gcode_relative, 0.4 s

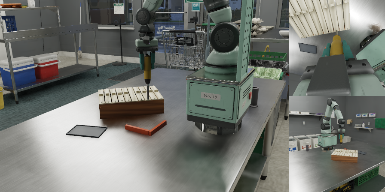R 331 33 239, 0 0 -100, -75 -66 0, 37. Camera -332 1118 513, 51 -80 -31, -85 -53 -3

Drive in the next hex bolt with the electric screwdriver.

G91 G1 X0.0 Y-0.1 Z-0.4 A0.0 B0.0 C0.0 S0.4
